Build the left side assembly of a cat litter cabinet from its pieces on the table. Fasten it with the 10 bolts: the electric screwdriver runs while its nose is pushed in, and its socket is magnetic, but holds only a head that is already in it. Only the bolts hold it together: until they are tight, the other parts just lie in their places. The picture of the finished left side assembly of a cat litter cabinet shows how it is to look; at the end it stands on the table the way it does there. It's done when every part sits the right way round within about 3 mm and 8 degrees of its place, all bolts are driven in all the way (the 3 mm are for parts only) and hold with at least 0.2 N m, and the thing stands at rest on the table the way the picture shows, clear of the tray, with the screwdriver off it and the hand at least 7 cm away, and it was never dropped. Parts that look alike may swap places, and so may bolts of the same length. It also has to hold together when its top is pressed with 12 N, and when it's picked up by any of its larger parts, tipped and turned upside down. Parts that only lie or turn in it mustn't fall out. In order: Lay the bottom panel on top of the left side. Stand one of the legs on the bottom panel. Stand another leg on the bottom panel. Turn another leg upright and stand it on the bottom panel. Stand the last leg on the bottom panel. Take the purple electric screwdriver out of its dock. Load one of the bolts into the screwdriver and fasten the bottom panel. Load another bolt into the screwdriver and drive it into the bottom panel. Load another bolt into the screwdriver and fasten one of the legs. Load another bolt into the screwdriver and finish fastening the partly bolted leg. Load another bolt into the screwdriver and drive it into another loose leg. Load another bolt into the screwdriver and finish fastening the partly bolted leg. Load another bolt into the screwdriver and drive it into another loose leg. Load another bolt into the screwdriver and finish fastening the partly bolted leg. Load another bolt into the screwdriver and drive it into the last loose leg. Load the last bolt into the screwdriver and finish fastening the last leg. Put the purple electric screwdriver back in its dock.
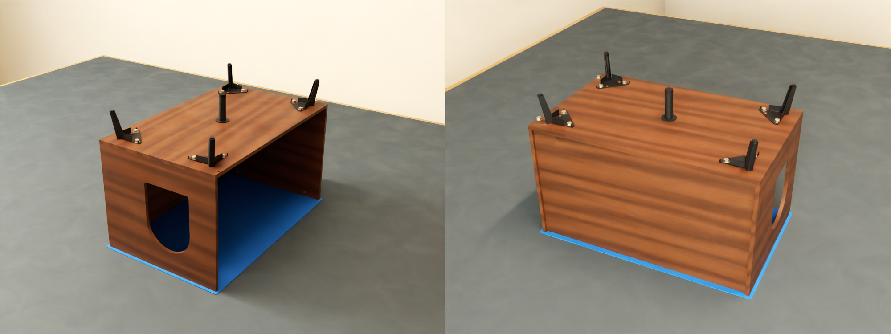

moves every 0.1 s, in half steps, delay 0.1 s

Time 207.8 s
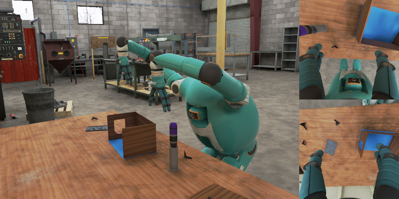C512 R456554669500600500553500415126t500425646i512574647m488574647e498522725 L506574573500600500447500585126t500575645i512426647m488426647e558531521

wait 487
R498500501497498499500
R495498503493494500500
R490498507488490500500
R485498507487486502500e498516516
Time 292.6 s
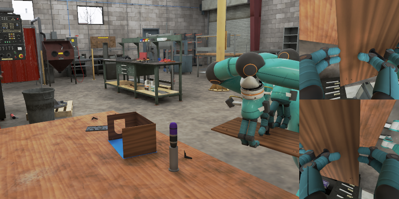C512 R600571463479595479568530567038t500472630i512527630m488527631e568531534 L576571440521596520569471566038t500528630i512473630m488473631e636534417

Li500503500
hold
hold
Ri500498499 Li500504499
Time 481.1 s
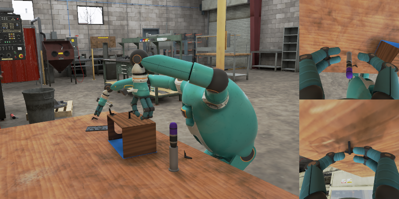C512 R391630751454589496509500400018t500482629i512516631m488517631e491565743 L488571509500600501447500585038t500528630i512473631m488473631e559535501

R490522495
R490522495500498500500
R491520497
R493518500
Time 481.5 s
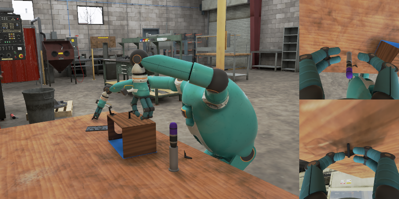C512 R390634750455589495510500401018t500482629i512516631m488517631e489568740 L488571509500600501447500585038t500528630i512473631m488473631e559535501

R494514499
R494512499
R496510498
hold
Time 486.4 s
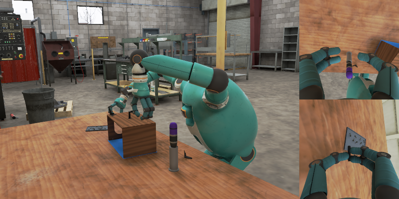C512 R431622708457562434428432483002t500491628i512510630m488509630e519550762 L488571509500600501447500585038t500528630i512473631m488473631e559535501

R567500430442522454500
R568500432442518452500
R565502431444514451500
R564504433446512449500t500508495i500494498m500493497
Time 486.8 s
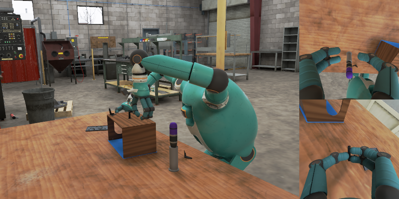C512 R446622693463544418410462520002t500491628i512510630m488509630e522549763 L488571509500600501447500585038t500528630i512473631m488473631e559535501

R555510441454508456500
R541520457468504466500
R524532475481502479500
R510542489492500491500e477528494
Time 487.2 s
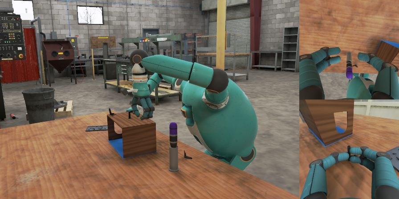C512 R456624682469529409405497531001t500491628i512509630m488509630e519554763 L488571509500600501447500585038t500528630i512473631m488473631e559535501

R503542498
R500530500
R501522502
R500514500
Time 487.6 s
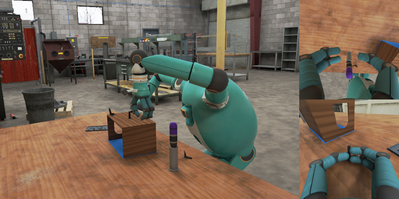C512 R457632681470527409405500531001t500491628i512509630m488509630e516559762 L488571509500600501447500585038t500528630i512473631m488473631e559535501

R500512500
R498512501t500507495i500495497
R500512500t500504498i500498499m500497498
Rt500500501i500500501m500500499
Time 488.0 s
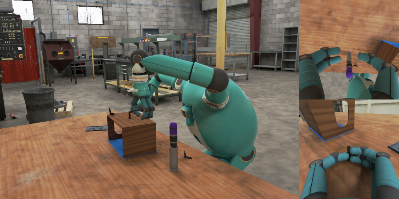C512 R457633681470527409405499531001t500491628i512509629m488509631e515561761 L488571509500600501447500585038t500528630i512473631m488473631e559535501

R499508498t500498500i500502501m500502500
Rt500499501i500500501m500501500
Rt500499500i500501500m500502500
Rt500497500i500504500m500504500
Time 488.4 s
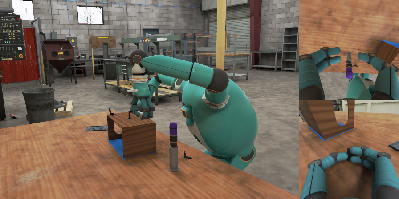C512 R457635681470528409405499531005t500489628i512511631m488510630e515561761 L488571509500600501447500585038t500528630i512473631m488473631e559535501

Rt500496500i500505500m500505500
hold
Ri500502500m500502500
Rt500499501
Rt500493501i500506500m500506500
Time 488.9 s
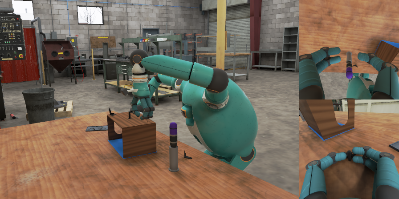C512 R457635681470528409405499531013t500485628i512515631m488515630e514561761 L488571509500600501447500585038t500528630i512473631m488473631e559535501

hold
hold
hold
hold
hold
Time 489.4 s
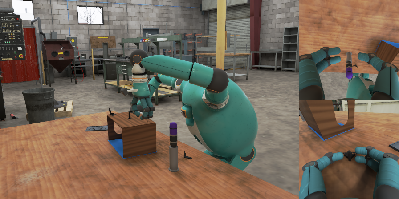C512 R457634681470528409405499531026t500478629i512521631m488521631e515561761 L488571509500600501447500585038t500528630i512473631m488473631e559535501

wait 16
R502498506
R506490517
R511484528501500502500
R513482532505498508500
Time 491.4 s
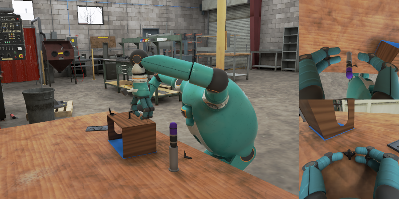C512 R458633684470528409405499531026t500478629i512521631m488521631e516560762 L488571509500600501447500585038t500528630i512473631m488473631e559535501

R511484528511492521500
R504488514522484541500
R499492503532478556500
R499494498536474563500
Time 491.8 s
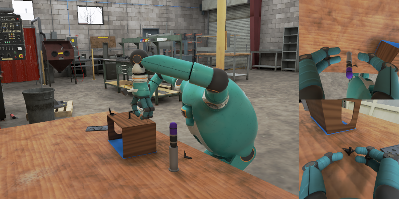C512 R460630688470532410406475522026t500478629i512521631m488521631e519555763 L488571509500600501447500585038t500528630i512473631m488473631e559535501

R498494497536472563500i500499500m500499500
R498494497534470564500
R499494498534468564500
R499496498535466561500
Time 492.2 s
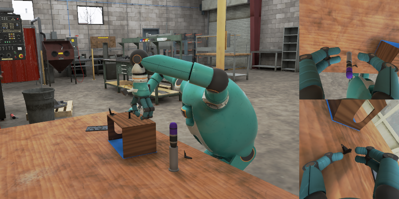C512 R459629688472542414427432491025t500478629i512521631m488520630e521552763 L488571509500600501447500585038t500528630i512473631m488473631e559535501

R499494496536464560500t500501500i500499500
R499494496535464558500
R498494497534462559500
R498494497533458558500
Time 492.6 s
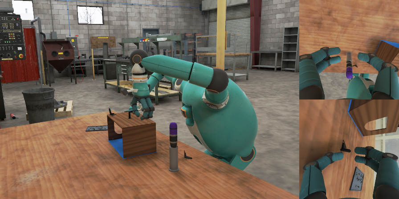C512 R459628687473551419469415457024t500479629i512520631m488520630e523549763 L488571509500600501447500585038t500528630i512473631m488473631e559535501

R499494498534456556500i500499500m500499500
R501494497533456555500t500501500
R501494497532454553500
R498494497532452553500
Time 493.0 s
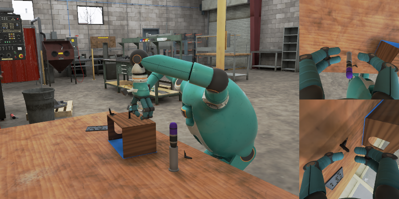C512 R459627687475560424522427435023t500479629i512519630m488519630e524547763 L488571509500600501447500585038t500528630i512473631m488473631e559535501

R498496497533452550500
R499496496533450550500
R502494496532448549500
R501494497530446547500
